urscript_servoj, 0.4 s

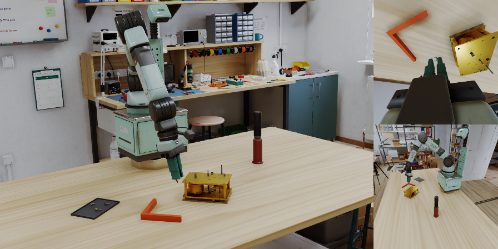R joints 35 48 20 106 -17 21 141, 483 -168 116, 17 10 -98, -52 85 0, 11. Camera 1735 -913 624, -82 52 -23, 54 84 -4
servoj([0.6137, 0.8451, 0.3536, 1.8534, -0.2891, 0.3656, 2.4673])
rq_move(226)

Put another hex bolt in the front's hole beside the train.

servoj([0.2734, 0.8501, 0.2957, 1.7288, -0.4536, 0.6585, 2.4936])
rq_move(255)
